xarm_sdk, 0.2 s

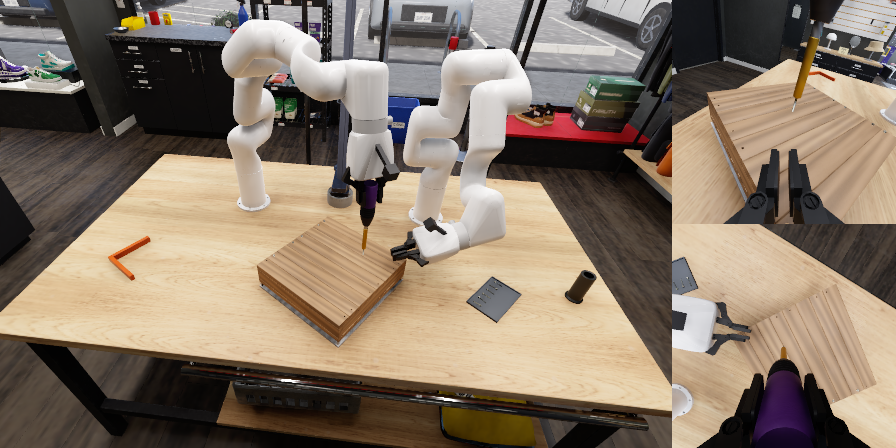R 451 104 345, 18 9 -98, 49 -87 1, 36. L 430 204 149, 26 -93 -25, -93 -31 20, 8. Camera 1147 88 807, -78 -7 -63, -11 99 3
right.set_servo_cartesian([450.6, 103.9, 344.9, 179.5, -11.3, 29.3])
right.set_gripper_position(344)
left.set_servo_cartesian([430.3, 204.0, 149.0, 141.1, -71.5, -34.3])
left.set_gripper_position(77)

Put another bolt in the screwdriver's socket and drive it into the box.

right.set_servo_cartesian([449.5, 59.5, 341.8, 179.5, -11.3, 31.5])
right.set_gripper_position(0)
left.set_servo_cartesian([424.3, 245.8, 136.8, 134.6, -53.9, -24.2])
left.set_gripper_position(86)
